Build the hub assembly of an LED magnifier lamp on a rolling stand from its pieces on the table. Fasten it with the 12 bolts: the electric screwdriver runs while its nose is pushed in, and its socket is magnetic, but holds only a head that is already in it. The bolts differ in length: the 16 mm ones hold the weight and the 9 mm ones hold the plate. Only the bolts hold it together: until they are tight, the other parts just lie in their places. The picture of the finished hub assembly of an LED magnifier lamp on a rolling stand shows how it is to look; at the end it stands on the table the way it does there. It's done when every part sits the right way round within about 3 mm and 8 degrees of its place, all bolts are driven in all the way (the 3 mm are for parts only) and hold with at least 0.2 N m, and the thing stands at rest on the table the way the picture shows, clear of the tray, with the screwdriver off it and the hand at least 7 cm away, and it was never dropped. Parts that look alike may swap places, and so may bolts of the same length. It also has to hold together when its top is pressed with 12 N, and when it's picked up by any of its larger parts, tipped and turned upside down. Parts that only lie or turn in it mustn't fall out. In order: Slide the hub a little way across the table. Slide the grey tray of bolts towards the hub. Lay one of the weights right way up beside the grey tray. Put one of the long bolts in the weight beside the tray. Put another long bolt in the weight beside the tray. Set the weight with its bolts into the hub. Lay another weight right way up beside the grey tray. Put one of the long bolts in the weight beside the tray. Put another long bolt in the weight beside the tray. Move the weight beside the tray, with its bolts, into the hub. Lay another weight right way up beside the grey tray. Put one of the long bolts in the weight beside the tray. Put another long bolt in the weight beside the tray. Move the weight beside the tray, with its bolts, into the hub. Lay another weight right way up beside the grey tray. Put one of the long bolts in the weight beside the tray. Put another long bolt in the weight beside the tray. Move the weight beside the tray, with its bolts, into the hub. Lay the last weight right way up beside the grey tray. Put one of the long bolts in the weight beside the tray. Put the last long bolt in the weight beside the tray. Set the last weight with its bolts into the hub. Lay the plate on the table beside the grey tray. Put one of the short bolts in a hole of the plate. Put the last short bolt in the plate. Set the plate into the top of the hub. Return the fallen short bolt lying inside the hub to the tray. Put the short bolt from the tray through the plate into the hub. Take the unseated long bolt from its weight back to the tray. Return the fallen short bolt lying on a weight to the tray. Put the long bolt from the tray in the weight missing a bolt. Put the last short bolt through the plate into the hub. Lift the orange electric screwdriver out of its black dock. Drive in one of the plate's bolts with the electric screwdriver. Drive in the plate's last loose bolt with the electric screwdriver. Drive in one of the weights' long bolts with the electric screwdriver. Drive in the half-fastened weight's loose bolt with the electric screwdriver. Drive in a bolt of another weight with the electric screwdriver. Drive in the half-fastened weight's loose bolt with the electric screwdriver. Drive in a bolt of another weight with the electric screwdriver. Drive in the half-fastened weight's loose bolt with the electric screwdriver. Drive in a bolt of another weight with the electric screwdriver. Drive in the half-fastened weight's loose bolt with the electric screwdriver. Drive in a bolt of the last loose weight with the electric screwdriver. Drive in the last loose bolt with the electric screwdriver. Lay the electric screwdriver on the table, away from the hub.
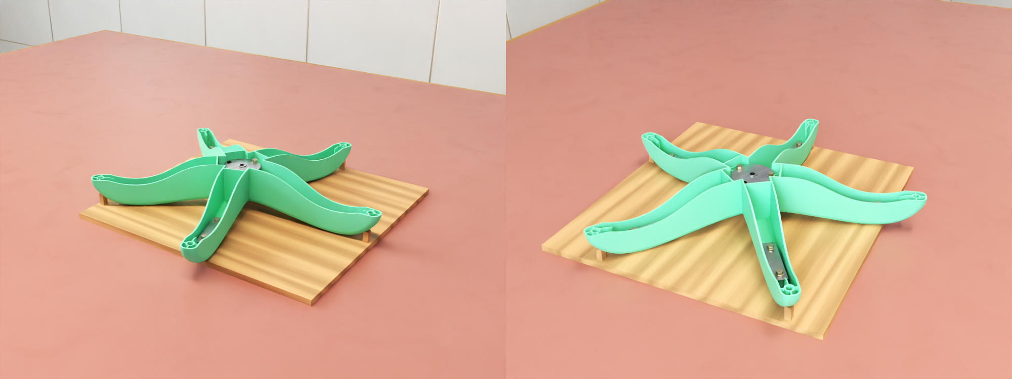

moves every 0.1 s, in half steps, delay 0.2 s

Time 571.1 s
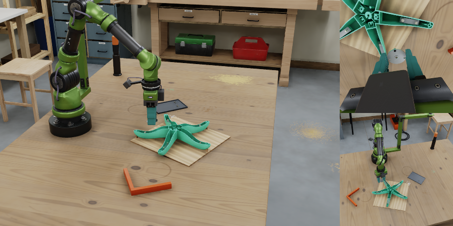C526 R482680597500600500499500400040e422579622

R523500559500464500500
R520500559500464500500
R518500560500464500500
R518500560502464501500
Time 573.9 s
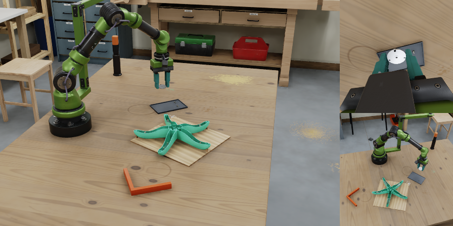C526 R490689700499600500593500538040e446593648

R494550516500492500500
R498536503
R500524500
R500512500
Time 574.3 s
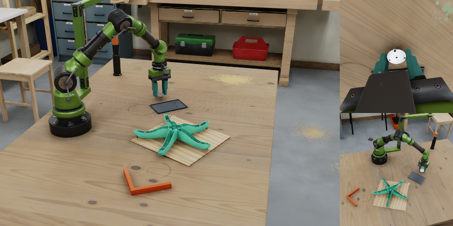C526 R487703708500600500587500550040e451601655

R500504500500500500514
R500500500500500500512
hold
hold
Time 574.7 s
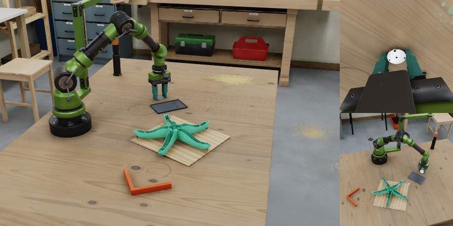C526 R487706708500600500586500550040e453602655

hold
hold
hold
hold
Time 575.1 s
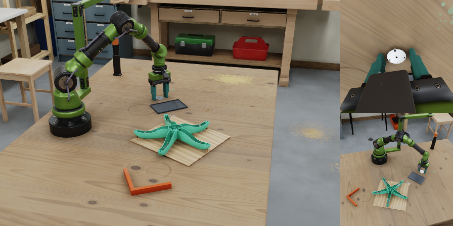C526 R487706708500600500586500550052e453602655

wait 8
Re489494512
hold
hold
hold
hold
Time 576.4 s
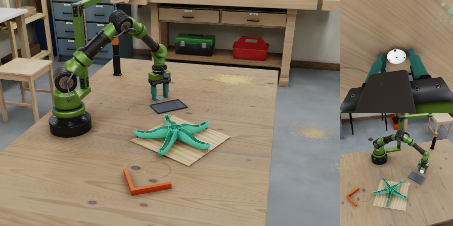C526 R487706708500600500586500550052e451601657

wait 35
R500494500
R501474498
R504456498497500498496
R510460492487500491500
R517472485476498486496
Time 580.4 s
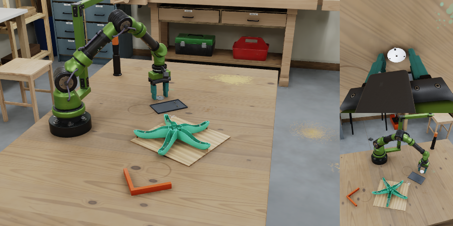C526 R487703708500600500586500550052e450600656

R519486482470498484500
R522494481467500481500
R522498481467498481500
R522496481469498482500
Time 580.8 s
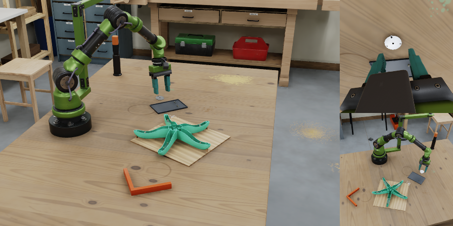C526 R491697704511598481586500551052e445599664

R521496480469498482500
R522494481467498481496
R522496481467498481500
R521494483470498480496
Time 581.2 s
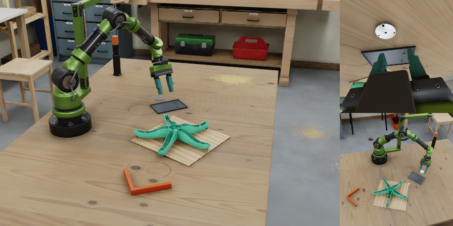C526 R496696700525588459585500552044e443602673

R521494483470498480500
R521494483467498481496
R521492483467498481500
R517492485471498483496
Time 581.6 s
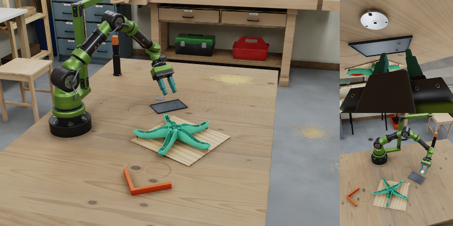C526 R501694696537571440585500553036e440608682

R515494488477498484500
R511496491483500489500
R505498496492500494500
hold
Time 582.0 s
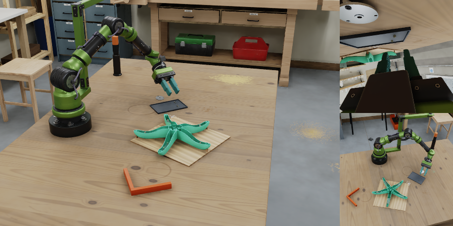C526 R504693693545554429584500554032e440613687

R500500500
hold
Re506500494
hold
hold
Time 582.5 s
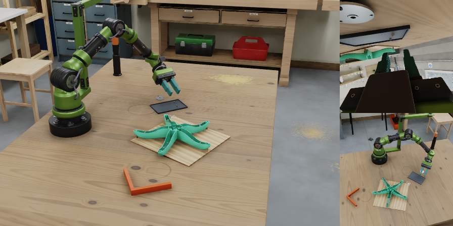C526 R505693693547550427584500554032e440615687

hold
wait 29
R501504498500500500479
R503510499500502500500
R503514499
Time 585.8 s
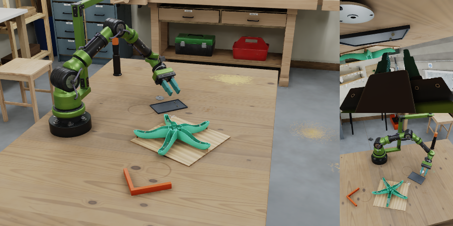C526 R505693693547550427584500554032e441614687

R501516498500502500500
R500518500
R500518500
R500516500
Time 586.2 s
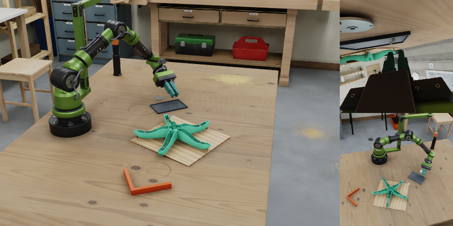C526 R506696692546550427585500553011e442617687

R500512500
R500512500
R500512500
R500510500
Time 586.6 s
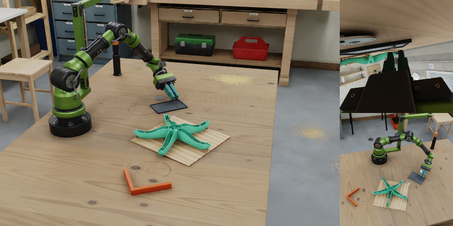C526 R506700692546550427585500553011e443619688

R500508500
R500508500
R500508500
R500506500
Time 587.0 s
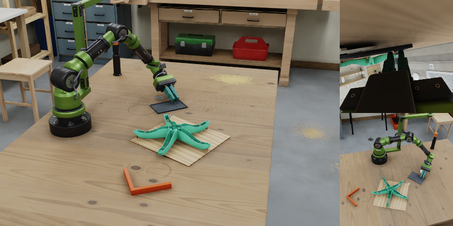C526 R506701692546550427585500553011e443620689

hold
R500502500500500500489
hold
hold
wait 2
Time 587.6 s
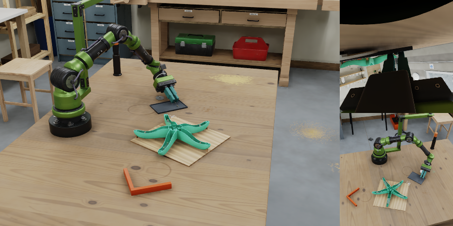C526 R506702693546550427585500553011e444621689

hold
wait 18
R499492502
R499470502
R499458502505500503500
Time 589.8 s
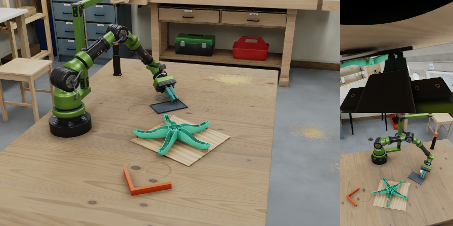C526 R506702693546550427585500553006e444621689

R494468506517500511500
R489484509525502517500
R488498511529502517500
R488506514531502518500
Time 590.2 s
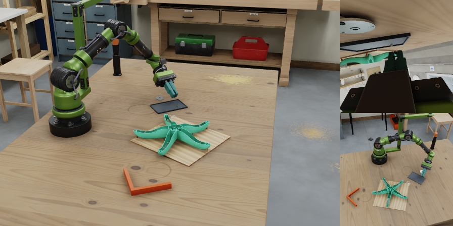C526 R505695694543559431585500553006e443612683

R488508514531500518500
R488506514531500518500
R487506516531502518500
R487506516531502518500
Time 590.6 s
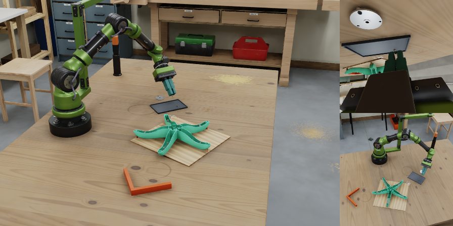C526 R502696696534576444585500553006e445607677

R487506516531500518500
R487506516531500518500
R487504516531502518500
R486504514531502518500
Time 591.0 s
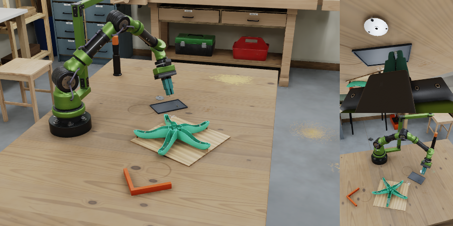C526 R499698700520592467585500552006e449602665

R486502514531500518500
R487502516531500518500
R487502516531502518500
R487502516531502518500
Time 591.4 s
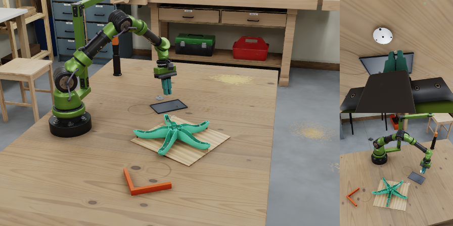C526 R496698703507599489586500551006e452601655

R487502516531500518500
R488500514528500516500
R491500511523502513500
R494500508516500508500
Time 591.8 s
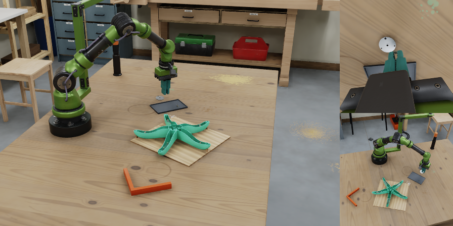C526 R493699707493599512586500550006e456603645

R498500503507500504500
hold
hold
hold
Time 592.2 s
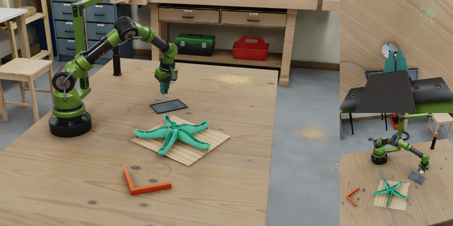C526 R492698708488597522587500550006e458604642

Re488488518
hold
hold
hold
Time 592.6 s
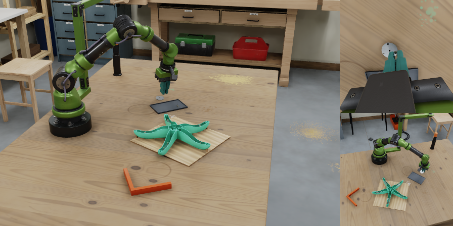C526 R492698708488597522587500550006e456603644

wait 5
R501502498
R503512495
R506524492
R503524492
R502516497
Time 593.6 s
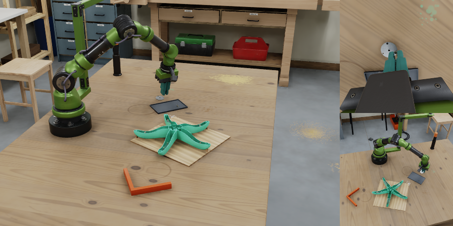C526 R493701707488597521587500550006e457604644

R500510500
R500506500
R500506500
R500506500
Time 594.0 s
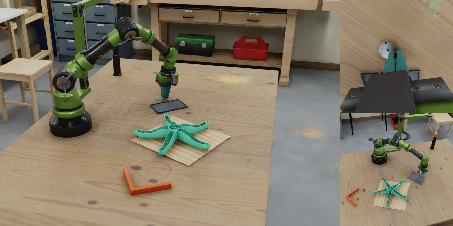C526 R493704707488597522587500550006e458605644

hold
hold
hold
hold
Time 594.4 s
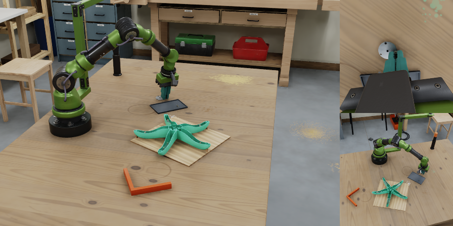C526 R493704707488597522587500550006e458606644

hold
R500500500500500500514
R500500500500500500507
hold
hold
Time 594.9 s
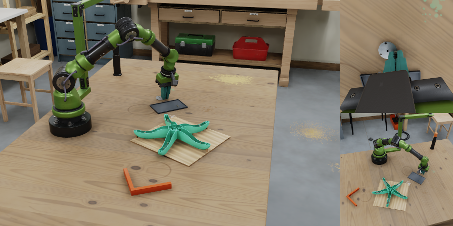C526 R493704707488597522587500550015e458606644

hold
hold
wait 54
R500492500
R500470500
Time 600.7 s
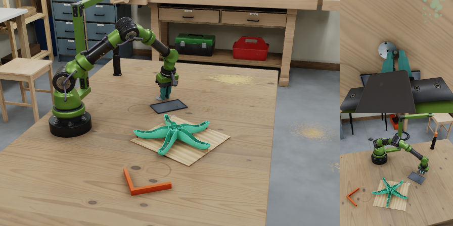C526 R493704707488597522587500550013e458606644

R502456497495498497519
R507464486484496492500
R512478479474496485500
R516490477471496483500
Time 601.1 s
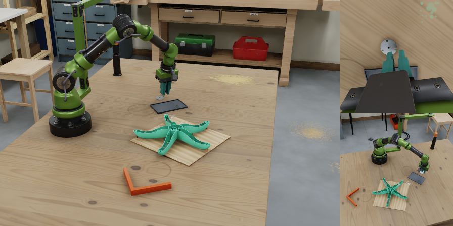C526 R493698706489598518586500551013e456603644

R516498477469496482500
R514500476470496480500
R514498476470494480500
R517500475469494482500
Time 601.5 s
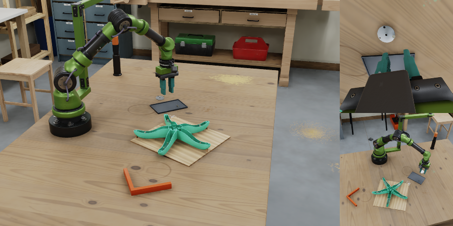C526 R497696700505600494584500554032e450599654

R516500477470496480500
R514498476470496480500
R514496476470496480500
R516496477470496480500
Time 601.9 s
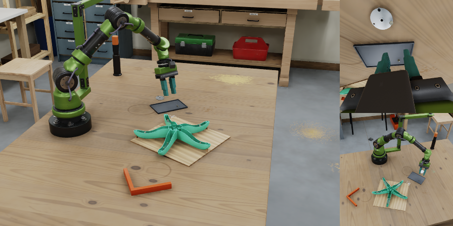C526 R500696696518595474582500557032e447598660

R516496477471494478500
R514496478471494478500
R514496478471496478500
R514494478471496478500
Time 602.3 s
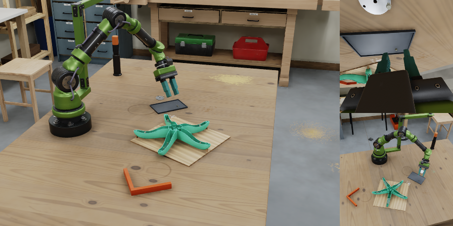C526 R503695690534583455580500560032e444600668

R514494478471496478500
R513494480471496478500
R512494482473494479500
R510494485479496484500
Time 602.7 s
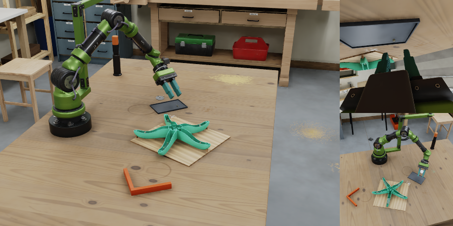C526 R507694685548565440578500562032e441603676

R507496490486498488500
hold
hold
hold
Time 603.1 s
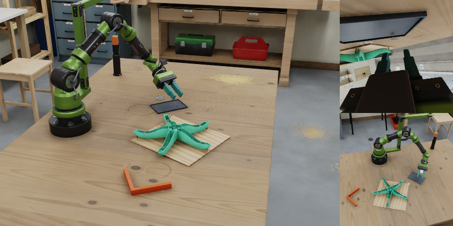C526 R508693683556550434577500564032e439607682

hold
Re494502506
hold
hold
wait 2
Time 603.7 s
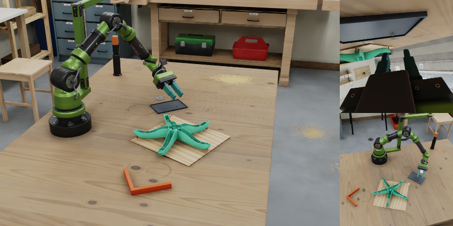C526 R508693683556550434577500564032e439607683

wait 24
R500500500500500500478
R500506500500498500500
R500512500500496500500
R500518500
R500518500500498500500
R502516501
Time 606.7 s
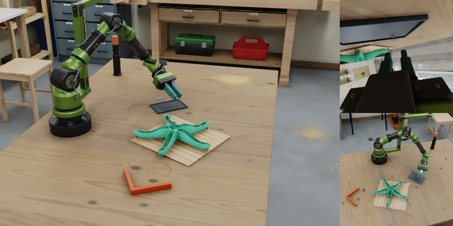C526 R508694683556550434576500565014e439607683

R500516500
R500514500
R500512500
R500512500
